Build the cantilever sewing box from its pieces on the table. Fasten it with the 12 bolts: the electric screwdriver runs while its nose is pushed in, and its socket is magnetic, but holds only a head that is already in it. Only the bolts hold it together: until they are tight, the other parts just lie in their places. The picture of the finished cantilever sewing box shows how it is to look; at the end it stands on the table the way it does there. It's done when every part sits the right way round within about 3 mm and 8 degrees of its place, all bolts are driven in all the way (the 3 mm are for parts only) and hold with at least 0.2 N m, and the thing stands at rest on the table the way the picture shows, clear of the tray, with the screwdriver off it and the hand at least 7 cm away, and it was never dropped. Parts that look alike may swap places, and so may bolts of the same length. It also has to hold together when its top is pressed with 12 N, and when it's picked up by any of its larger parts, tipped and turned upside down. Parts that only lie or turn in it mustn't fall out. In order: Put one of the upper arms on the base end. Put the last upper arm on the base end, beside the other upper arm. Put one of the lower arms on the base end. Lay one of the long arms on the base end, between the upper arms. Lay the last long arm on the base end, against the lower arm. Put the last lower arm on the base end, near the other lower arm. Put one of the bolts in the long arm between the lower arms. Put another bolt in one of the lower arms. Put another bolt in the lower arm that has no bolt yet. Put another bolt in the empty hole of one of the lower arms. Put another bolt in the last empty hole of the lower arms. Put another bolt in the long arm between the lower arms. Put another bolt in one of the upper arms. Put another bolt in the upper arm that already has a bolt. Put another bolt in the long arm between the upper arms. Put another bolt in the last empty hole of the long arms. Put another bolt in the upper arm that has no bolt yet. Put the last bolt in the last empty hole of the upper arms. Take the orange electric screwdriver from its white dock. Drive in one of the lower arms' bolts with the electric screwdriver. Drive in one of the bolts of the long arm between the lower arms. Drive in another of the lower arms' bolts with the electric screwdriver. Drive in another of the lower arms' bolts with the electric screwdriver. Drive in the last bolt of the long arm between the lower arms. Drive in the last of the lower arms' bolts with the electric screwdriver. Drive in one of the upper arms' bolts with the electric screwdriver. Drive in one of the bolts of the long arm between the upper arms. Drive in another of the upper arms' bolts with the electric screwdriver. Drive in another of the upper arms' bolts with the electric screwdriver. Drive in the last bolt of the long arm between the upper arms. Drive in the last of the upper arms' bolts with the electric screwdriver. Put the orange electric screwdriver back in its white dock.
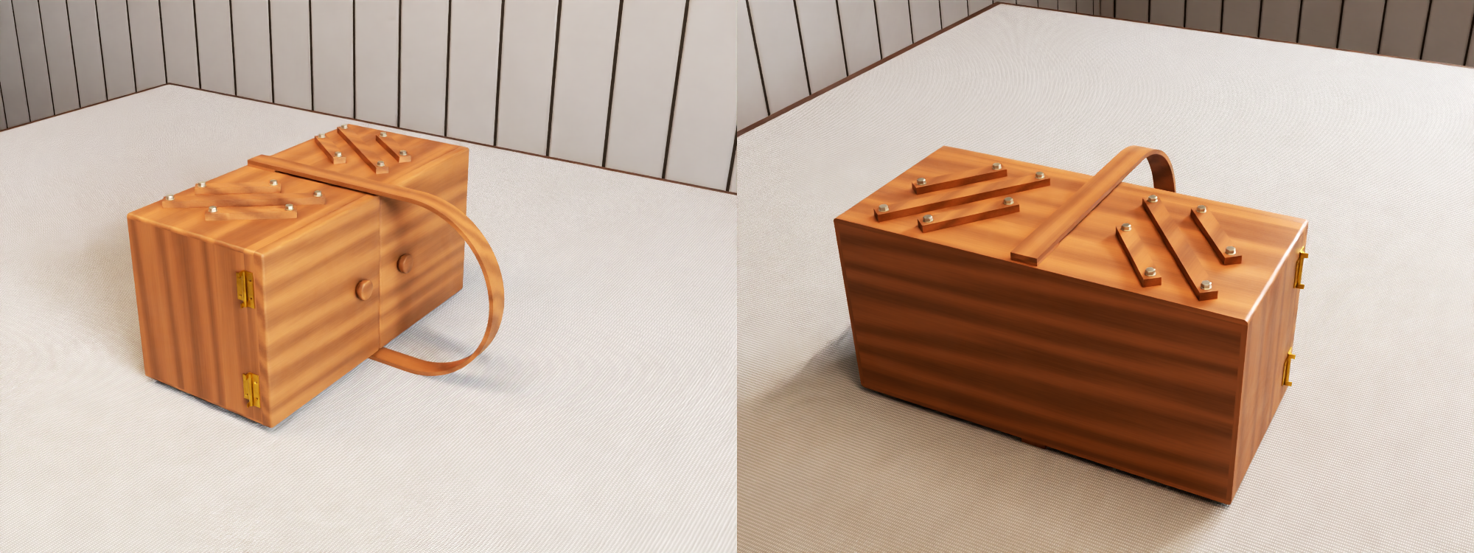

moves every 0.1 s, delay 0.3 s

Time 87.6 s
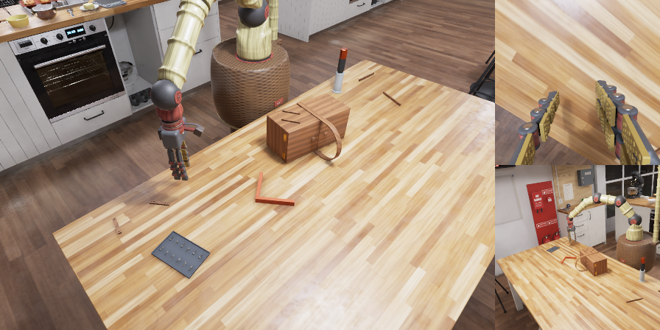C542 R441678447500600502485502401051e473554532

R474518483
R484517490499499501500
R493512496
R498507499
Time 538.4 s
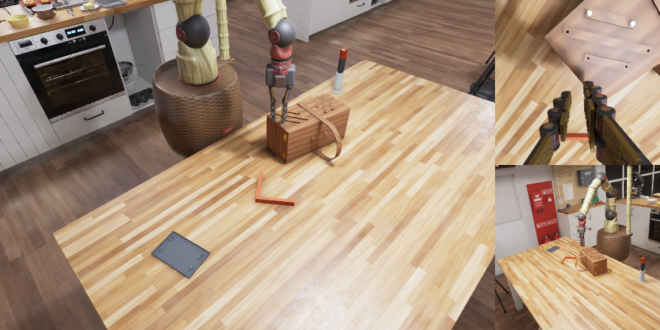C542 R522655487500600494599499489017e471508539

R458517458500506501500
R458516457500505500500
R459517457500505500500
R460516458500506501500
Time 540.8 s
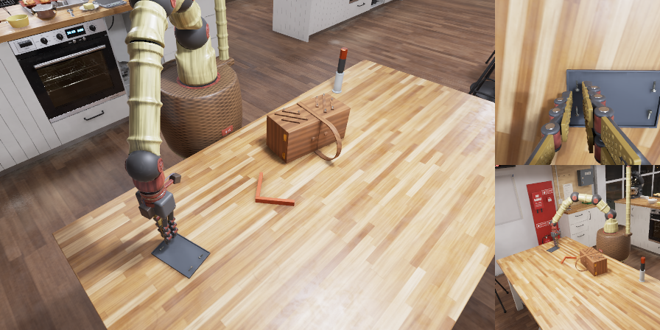C542 R436694395499600500586501450014e441553471

hold
hold
hold
hold
hold
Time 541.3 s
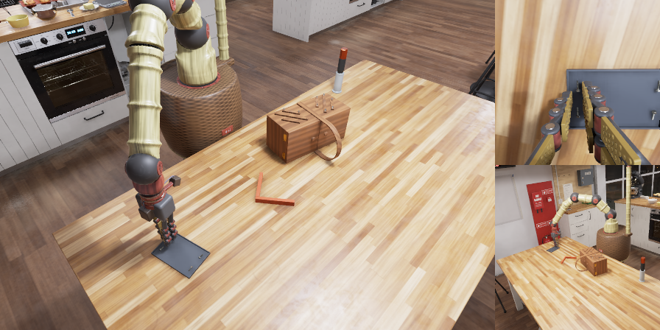C542 R436696395499600500586500449015e440554470

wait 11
R500498501500500500496
hold
R501499501499499500500
R502501501499496500506
R502502502500495500500
R501502502500496500500
R500502501
R500501501
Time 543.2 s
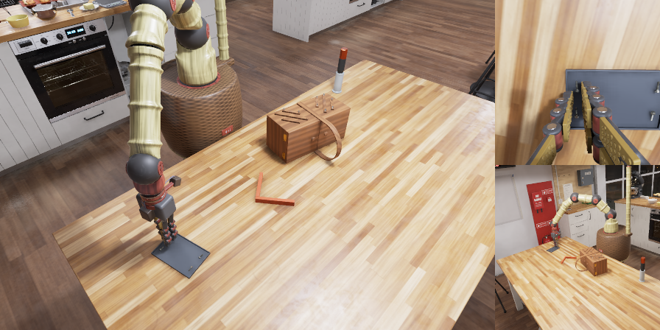C542 R436696395500600499587500451010e440554470

R500500502
R501499501
R502499501
R503498500
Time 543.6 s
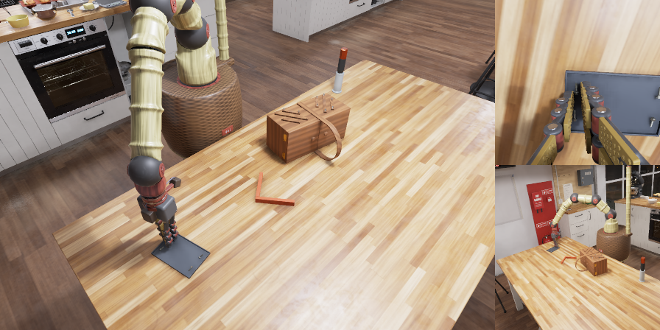C542 R436698395500600499589500454010e441555470

hold
R501498500
R501499501
hold
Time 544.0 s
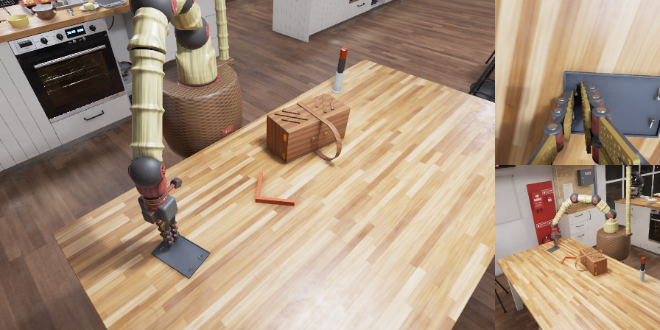C542 R437698395500600499589500454011e441555470

R500499501
R500499501
R500500501
R500500501
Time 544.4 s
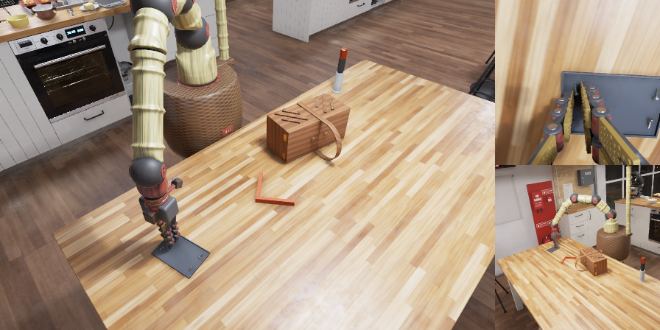C542 R438698394500600499589500454010e441556469

R500500501500500500490
hold
hold
hold
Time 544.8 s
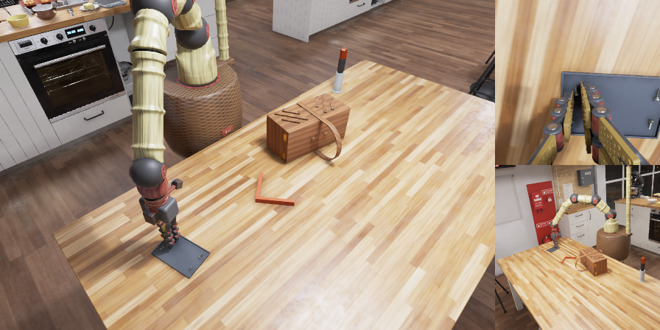C542 R438699394500600500589500454011e441556469

hold
R500499502
hold
hold
hold
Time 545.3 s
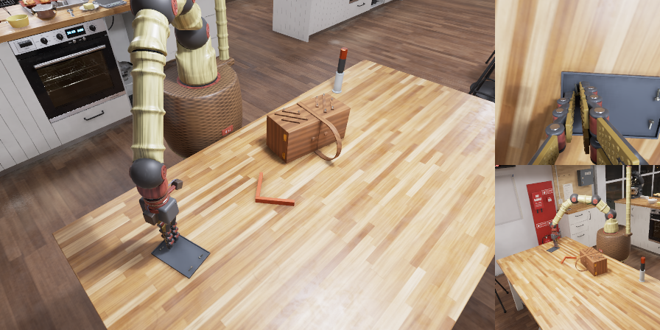C542 R438699394500600500589500454007e441556469

hold
hold
hold
hold
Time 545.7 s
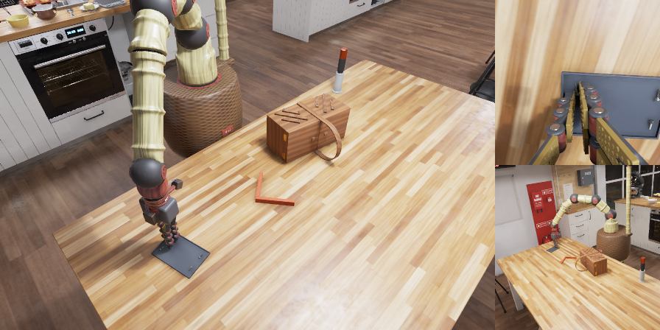C542 R437699394500600500589500454006e441556469

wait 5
R500498501
R499495502
R500491503
R504486505
R511483509
R520483516500499501500
R529486525500498500500
R538490532500497500500
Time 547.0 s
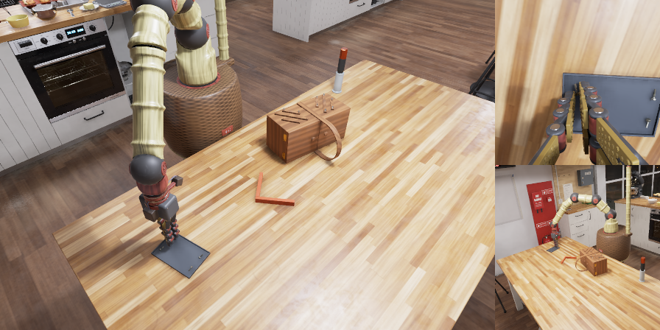C542 R438696395500600499589500454006e441554470

R543493537
R546496539501498500500
R545498540501497500500
R544497539501497499500
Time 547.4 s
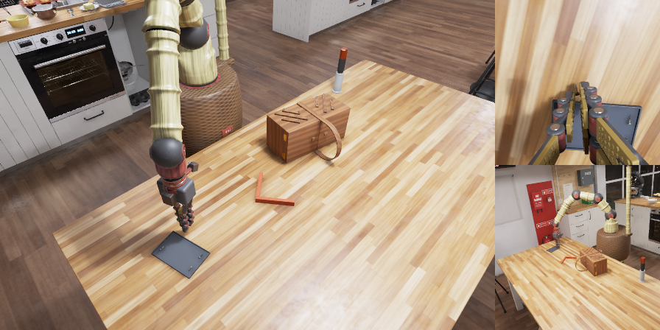C542 R451691405499600499590500456006e447546476

R544496539501497499500
R544495540501497499500
R545495541500497499500
R544494540500497499500
